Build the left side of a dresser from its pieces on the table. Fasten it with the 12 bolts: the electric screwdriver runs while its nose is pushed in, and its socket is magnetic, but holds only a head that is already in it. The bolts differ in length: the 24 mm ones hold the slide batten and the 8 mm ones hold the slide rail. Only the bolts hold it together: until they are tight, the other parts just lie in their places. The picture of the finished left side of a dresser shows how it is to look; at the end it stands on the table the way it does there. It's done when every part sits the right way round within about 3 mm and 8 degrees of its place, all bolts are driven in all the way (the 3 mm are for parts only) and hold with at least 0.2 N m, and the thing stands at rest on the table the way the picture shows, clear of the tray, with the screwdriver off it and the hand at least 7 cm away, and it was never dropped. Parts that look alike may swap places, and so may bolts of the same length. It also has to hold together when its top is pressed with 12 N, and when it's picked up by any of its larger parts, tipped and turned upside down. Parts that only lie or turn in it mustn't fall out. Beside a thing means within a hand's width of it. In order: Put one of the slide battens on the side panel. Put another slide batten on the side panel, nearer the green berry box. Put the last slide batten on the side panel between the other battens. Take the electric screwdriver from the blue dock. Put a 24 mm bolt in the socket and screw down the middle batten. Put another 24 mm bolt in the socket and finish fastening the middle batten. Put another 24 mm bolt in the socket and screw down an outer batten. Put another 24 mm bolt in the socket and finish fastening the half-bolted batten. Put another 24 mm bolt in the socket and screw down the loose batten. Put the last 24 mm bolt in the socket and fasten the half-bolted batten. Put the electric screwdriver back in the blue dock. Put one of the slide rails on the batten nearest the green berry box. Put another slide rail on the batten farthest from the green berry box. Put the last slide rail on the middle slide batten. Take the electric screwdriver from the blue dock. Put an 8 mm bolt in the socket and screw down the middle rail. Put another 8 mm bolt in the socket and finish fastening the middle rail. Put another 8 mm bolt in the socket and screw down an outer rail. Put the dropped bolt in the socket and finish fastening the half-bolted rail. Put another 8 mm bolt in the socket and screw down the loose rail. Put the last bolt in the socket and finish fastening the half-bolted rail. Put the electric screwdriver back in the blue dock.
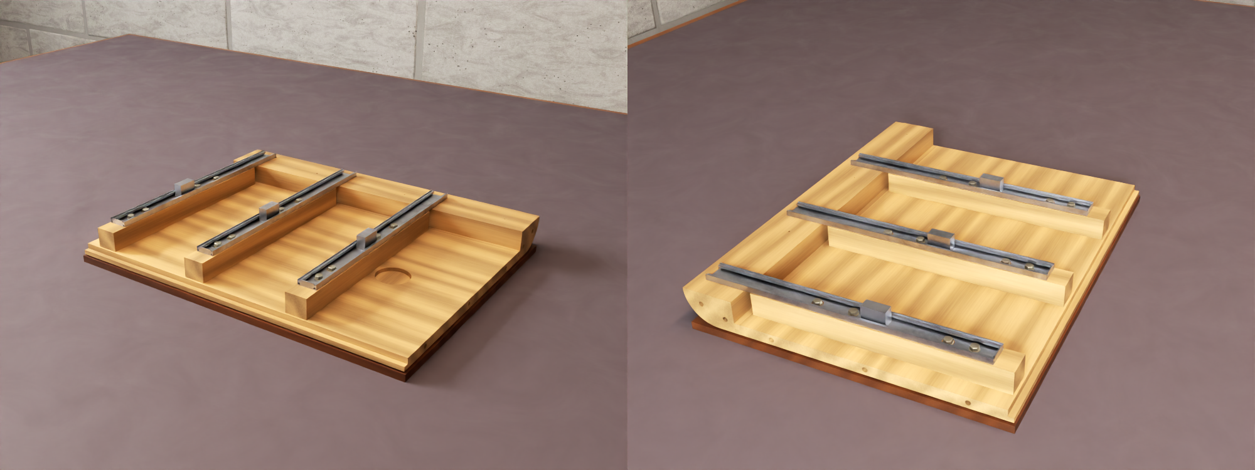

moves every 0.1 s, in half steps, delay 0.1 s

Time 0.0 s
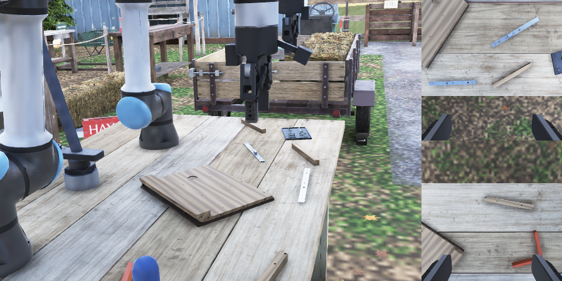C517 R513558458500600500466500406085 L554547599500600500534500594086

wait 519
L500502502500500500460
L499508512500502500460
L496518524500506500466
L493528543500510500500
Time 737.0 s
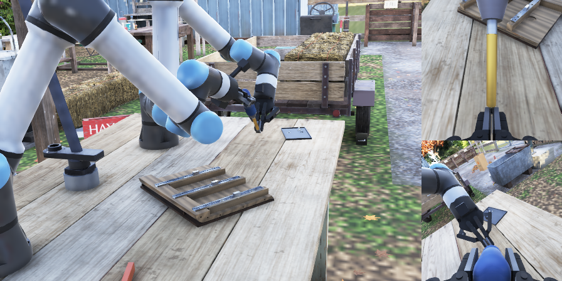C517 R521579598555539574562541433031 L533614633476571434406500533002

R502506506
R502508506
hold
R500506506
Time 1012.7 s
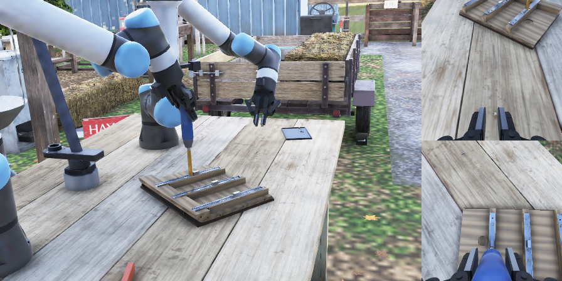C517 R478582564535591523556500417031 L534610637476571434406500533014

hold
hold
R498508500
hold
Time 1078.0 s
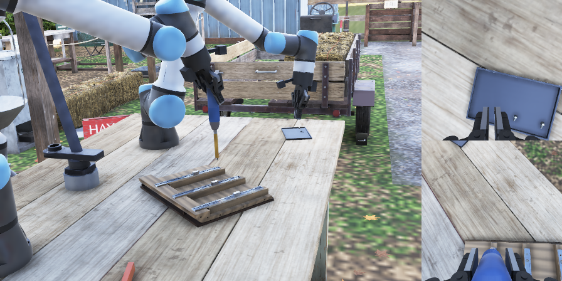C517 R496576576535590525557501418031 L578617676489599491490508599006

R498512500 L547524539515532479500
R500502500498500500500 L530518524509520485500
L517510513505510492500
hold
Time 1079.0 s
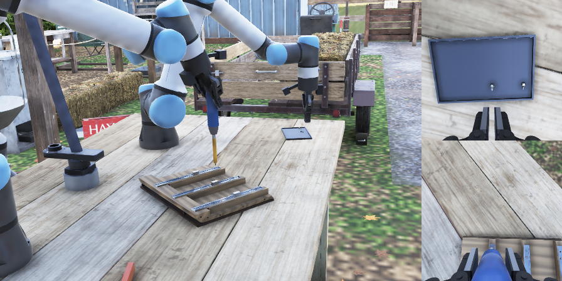C517 R496578576535591524557500418031 L585621682500600500508500600006

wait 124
R500500498
R498504496
R498506496
R498506498
R500506498
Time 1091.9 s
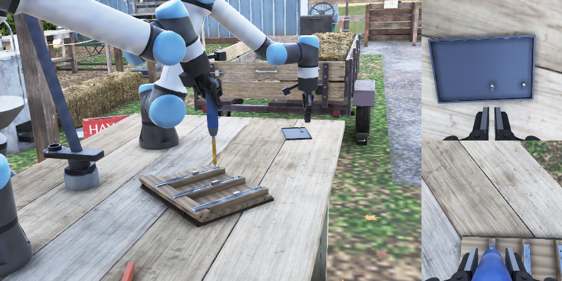C517 R496579575535591524557500418031 L585621682500600500508500600006

R500506500
R500506500
R498506500
R498506498
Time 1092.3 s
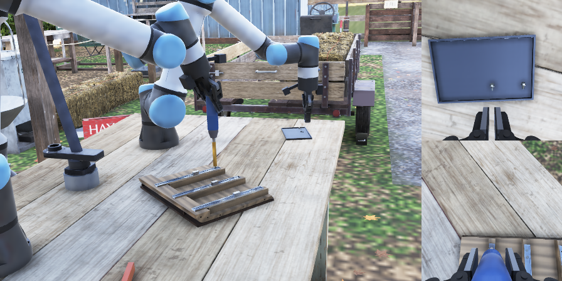C517 R496580575535591524557500418031 L585621682500600500508500600006

R500506500
R500506500
R500506500
R500506500
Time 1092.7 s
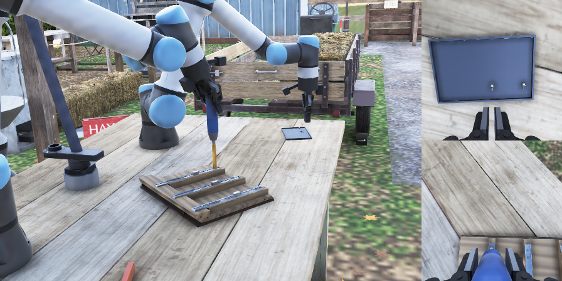C517 R495582575535591524557500418031 L585621682500600500508500600006

hold
R500508500
hold
hold
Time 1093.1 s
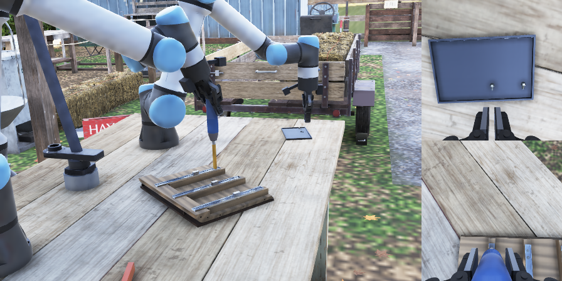C517 R495582575535591524557500418031 L585621682500600500508500600006

R500508500
hold
hold
hold
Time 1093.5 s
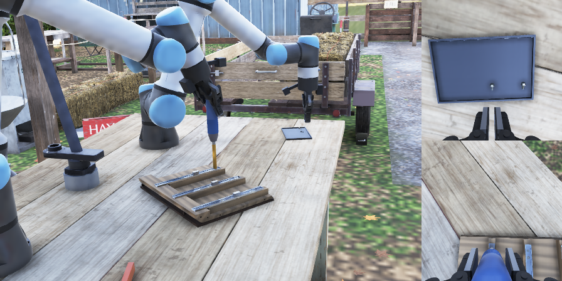C517 R495583575535591524557500418031 L585621682500600500508500600006

hold
R500508500
hold
hold
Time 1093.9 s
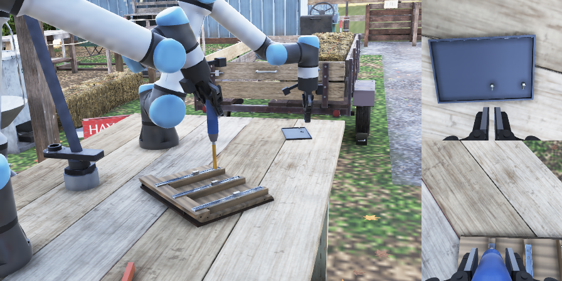C517 R496583575535591524557500418031 L585621682500600500508500600006

R500508500
hold
hold
hold
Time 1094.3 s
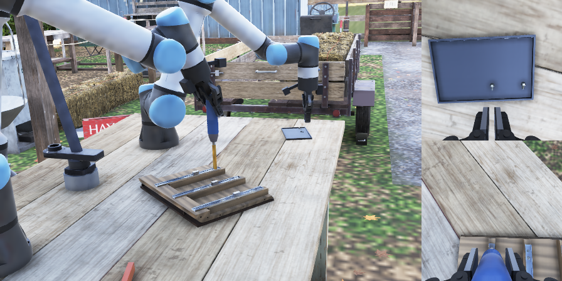C517 R496583575535591524557500418031 L585621682500600500508500600006

hold
hold
hold
R500508500
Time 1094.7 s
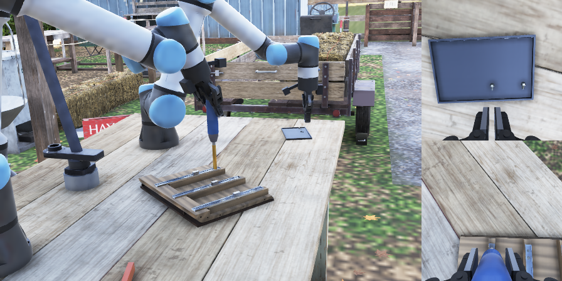C517 R496583575535591524557500418031 L585621682500600500508500600006

hold
hold
hold
R500508500
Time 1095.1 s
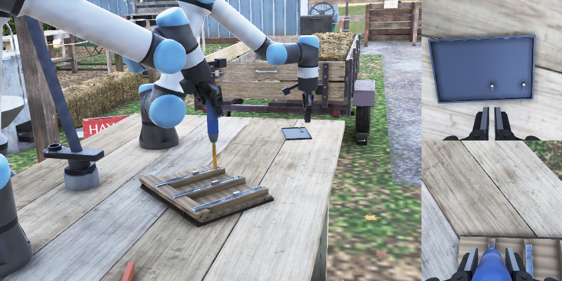C517 R496583575535591524557500418031 L585621682500600500508500600006

hold
hold
hold
R500508500
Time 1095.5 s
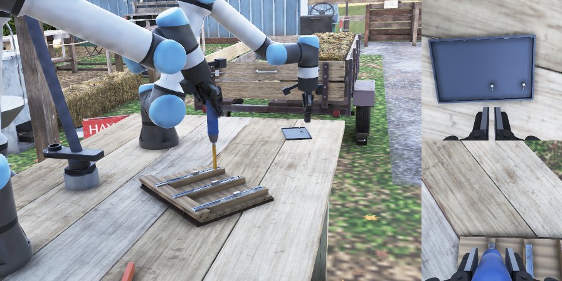C517 R496583575535591524557500418031 L585621682500600500508500600006

hold
hold
R498508498
hold
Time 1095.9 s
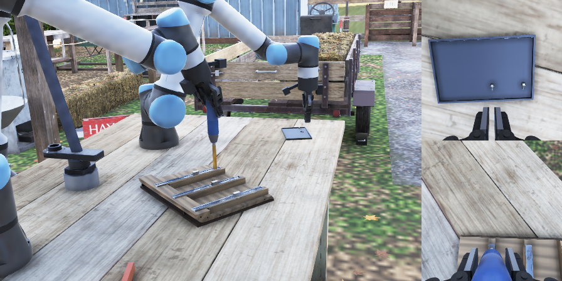C517 R496583575535591524557500418031 L585621682500600500508500600006

hold
R500510500
hold
hold
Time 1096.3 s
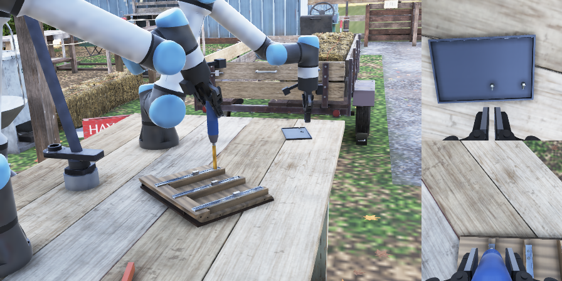C517 R496583575535591524557500418031 L585621682500600500508500600006

hold
hold
hold
hold
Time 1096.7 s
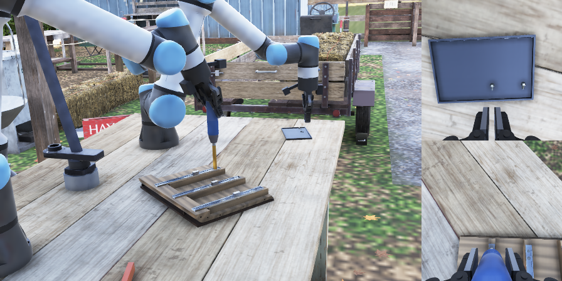C517 R496584575535591524557500418031 L585621682500600500508500600006

hold
hold
hold
hold
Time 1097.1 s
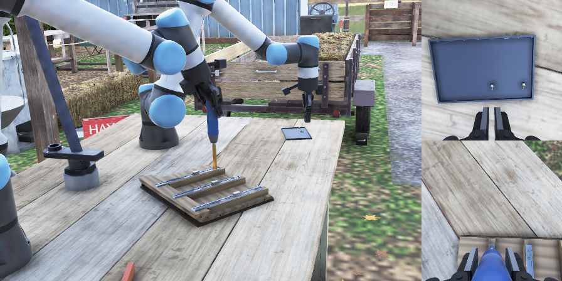C517 R496584575535591524557500418031 L585621682500600500508500600006

hold
hold
hold
hold
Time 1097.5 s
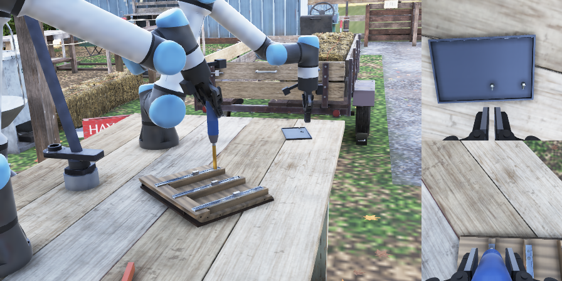C517 R496584575535591524557500418031 L585621682500600500508500600006

hold
hold
hold
hold
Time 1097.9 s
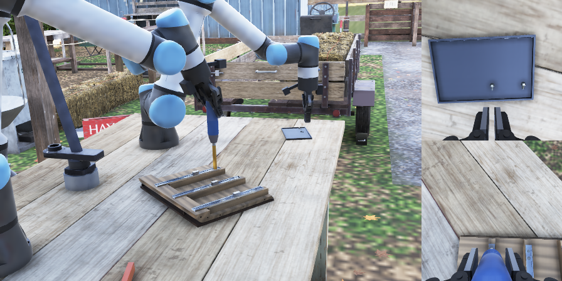C517 R496584575535591524557500418031 L585621682500600500508500600006

hold
hold
hold
hold
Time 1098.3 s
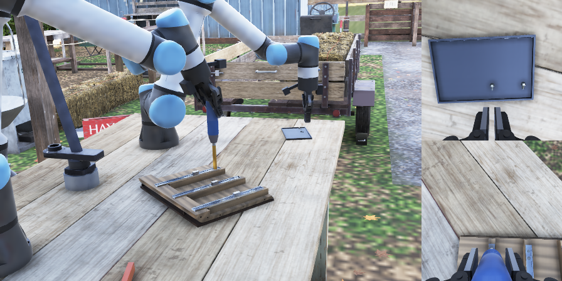C517 R496584575535591524557500418031 L585621682500600500508500600006

hold
hold
hold
L496508500499502492500
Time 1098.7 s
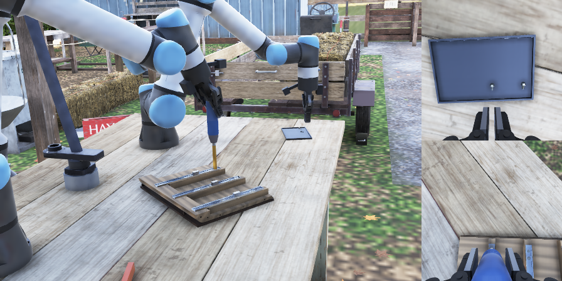C517 R496584575535591524557500418031 L585621682500600500508500600006

L494518500499502482500
L490528501498502474500
L488530499498500472500
L490526499499500480500
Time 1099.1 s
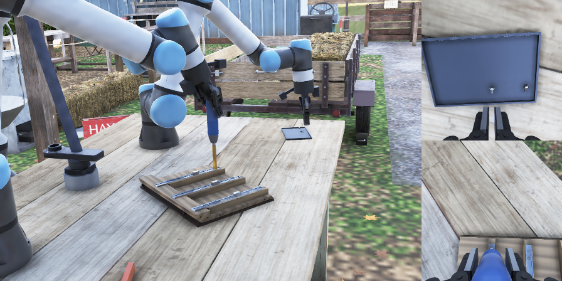C517 R496584575535591524557500418031 L584625682511599499509500600006

L496516500499500490500
L500510500
L500508500
L500508500
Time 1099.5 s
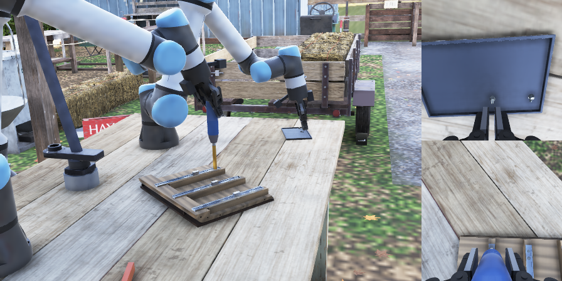C517 R496584575535591524557500418031 L583629682521598498509500600006

L500508500
L498506500
L498506500
L494504500
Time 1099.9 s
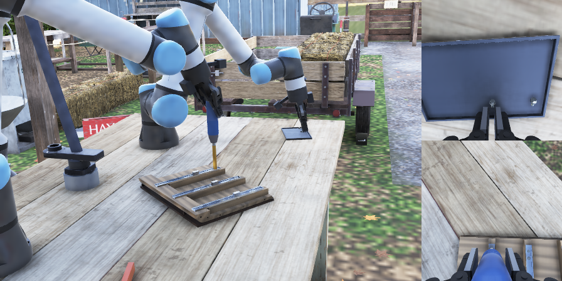C517 R496584575535591524557500418031 L583630682520598498509500600006

L488502501500500502500
L484500501500500506500
L480502503501498510500
L476502502501496510500
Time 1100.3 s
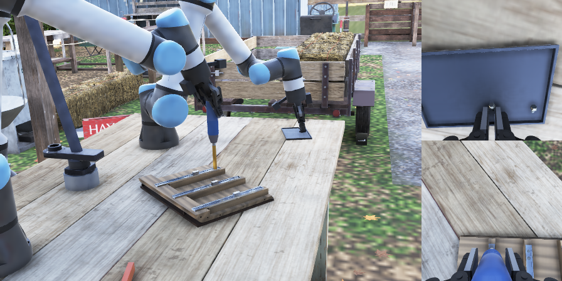C517 R496584575535591524557500418031 L580631682519598498509500600006

L474500502501496510500
L474500502501498512500
L476500504501498512500
L476500504501498510500
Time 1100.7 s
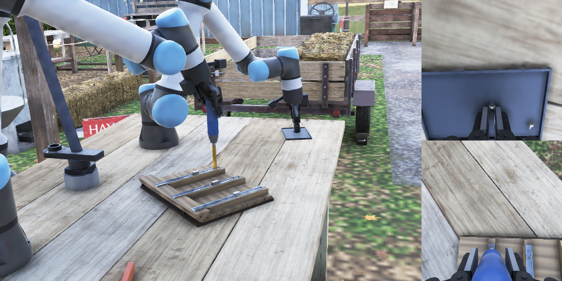C517 R496584575535591524557500418031 L575631683511599499507500600006

L476500504501498510500
L476500504501496512500
L476500502501496510500
L482502501500498506500
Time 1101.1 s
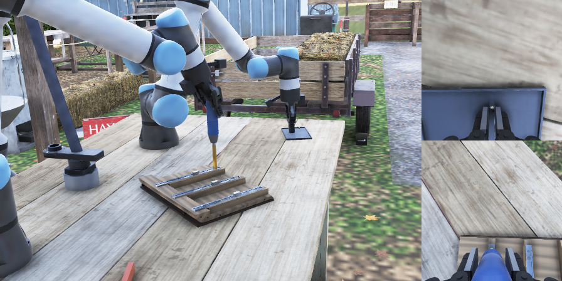C517 R496584575535591524557500418031 L570631684503600500504500600006

L486504501500500504500
L490504501
L494504498
hold
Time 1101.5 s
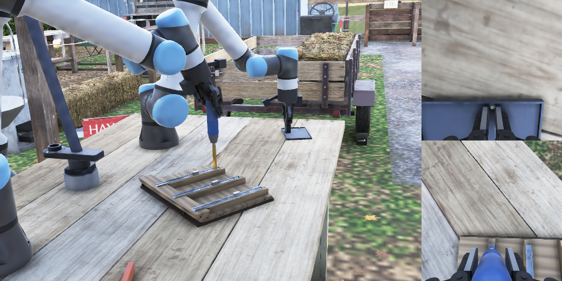C517 R496584575535591524557500418031 L567631684500600500504500600007

L496504498500500500497
hold
hold
hold
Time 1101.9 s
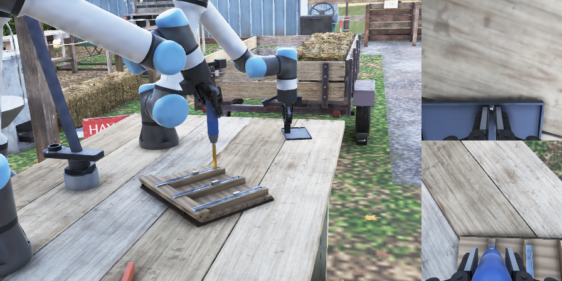C517 R496584575535591524557500418031 L566631684501600500504500600006

hold
hold
hold
hold
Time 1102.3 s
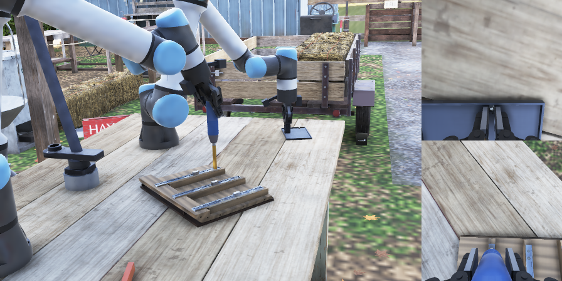C517 R496584575535591524557500418031 L566631684501600500504500600006

hold
hold
hold
hold
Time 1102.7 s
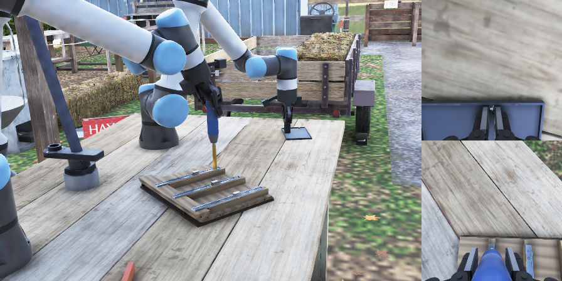C517 R496584575535591524557500418031 L566631684501600500504500600006

hold
hold
hold
hold
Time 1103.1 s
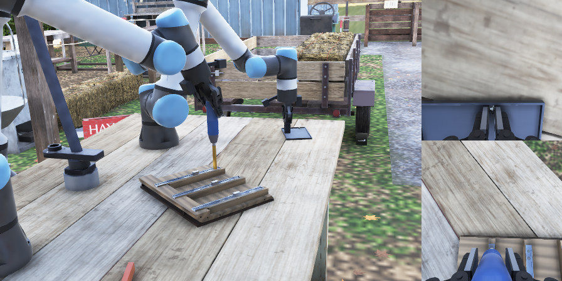C517 R496584575535591524557500418031 L566631684501600500504500600006

hold
hold
hold
hold
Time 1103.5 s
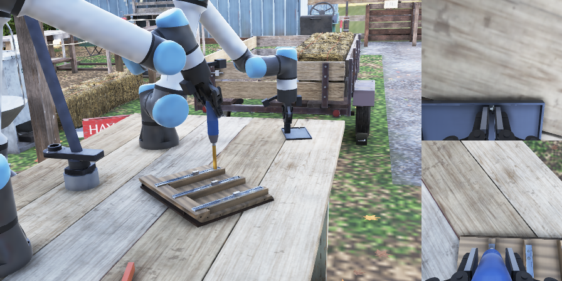C517 R496584575535591524557500418031 L566631684501600500504500600006

hold
hold
hold
hold
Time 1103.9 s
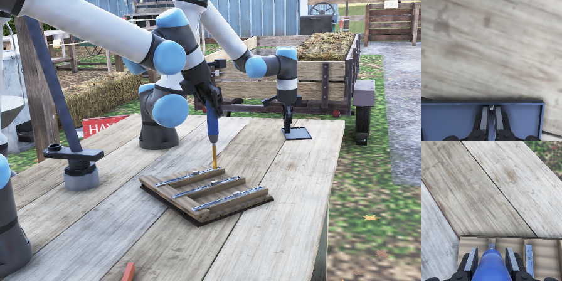C517 R496584575535591524557500418031 L566631684501600500504500600006

hold
hold
hold
hold
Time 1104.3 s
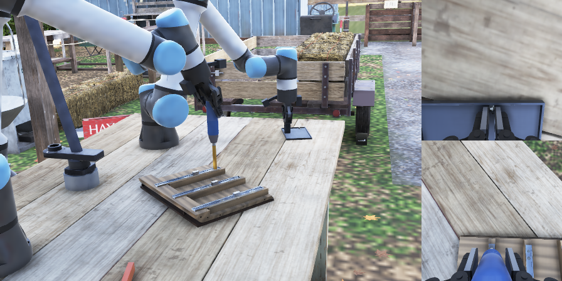C517 R496584575535591524557500418031 L566631684501600500504500600006

hold
hold
hold
hold
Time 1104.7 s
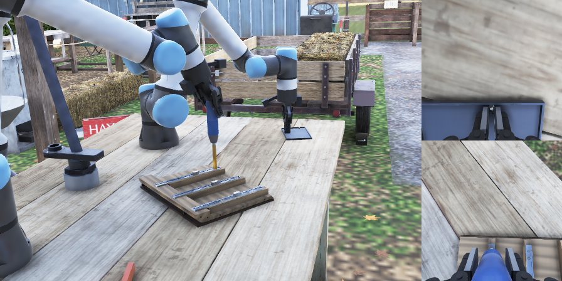C517 R496584575535591524557500418031 L566631684501600500504500600006

hold
hold
hold
hold
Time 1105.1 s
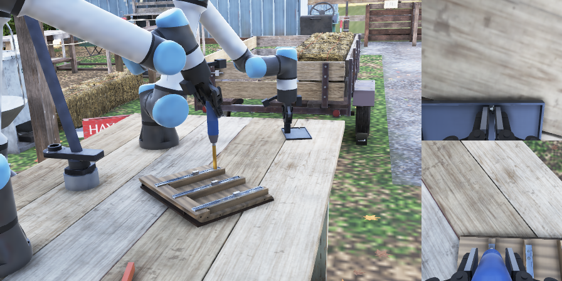C517 R496584575535591524557500418031 L566631684501600500504500600006

hold
hold
R498506500 L498502500500500502503
R498502500
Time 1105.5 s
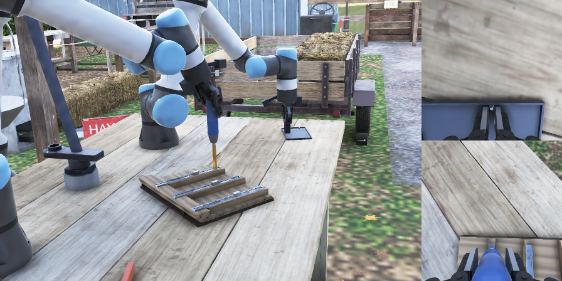C517 R496584575535591524557500418031 L566631684501600500504500600006

R498498500
R500490500
R500482502
R500472502 L502500500
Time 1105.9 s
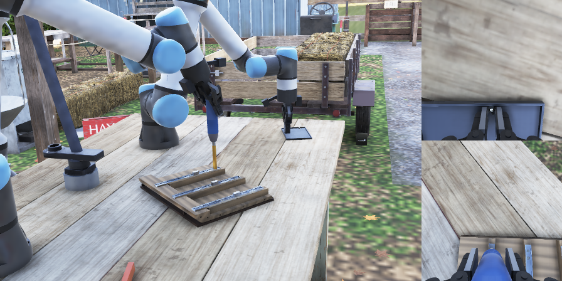C517 R495583575535591524557500418031 L566631684500600500504500600009

R500472500 L502494502
R500482498 L504484502
R502488500 L506474500
L508468499
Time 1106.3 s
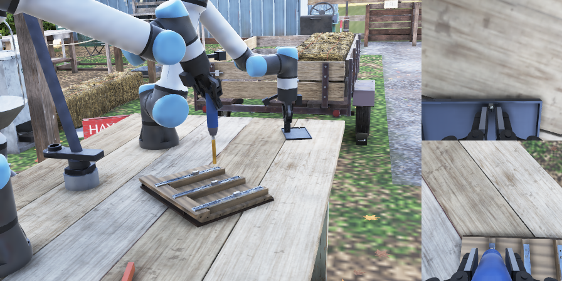C517 R495578575535591524557500418031 L567630684500600500504500600008

L510466499500500500503
L512472499500500500503
L510478499500500500497
L506484500
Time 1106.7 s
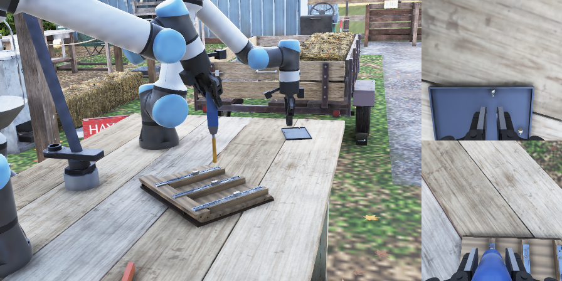C517 R496577575535591524557500418031 L569623684500600500504500600011

L504492500
L502498500
hold
hold
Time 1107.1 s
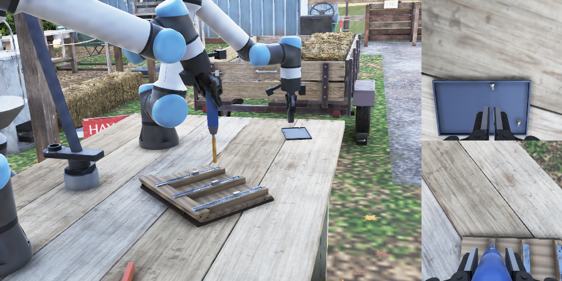C517 R496577575535591524557500418031 L570621684500600500504500600005

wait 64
L498504500500496500500
L494514502500492500500
L490526503500488500500
L488534503500484500500
L490532503500486500500
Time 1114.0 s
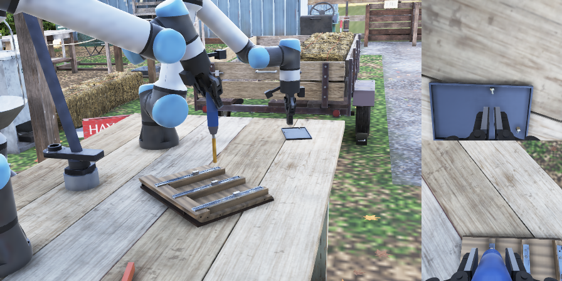C517 R496577575535591524557500418031 L568625684500600500497500600005

L496522502
L500512502500498500500
L500506500
L500506500
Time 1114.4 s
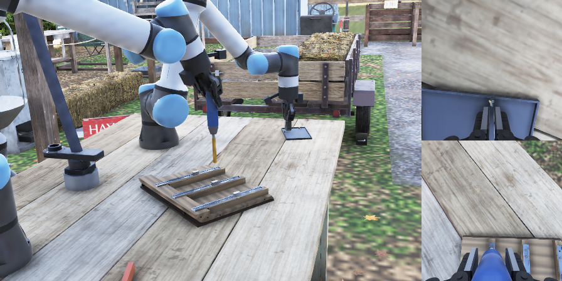C517 R496577575535591524557500418031 L567629685500600500492500600005

L500506500
L500506500
L500506500
L498508498500506500500
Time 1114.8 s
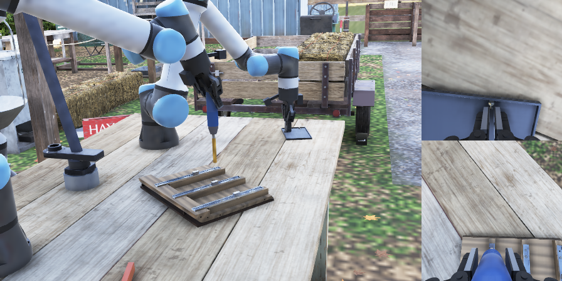C517 R496577575535591524557500418031 L567630685500600500492500600005

L496506498500516500500
L496502498500518500500
L496502498500512500500
L496502498500506500500
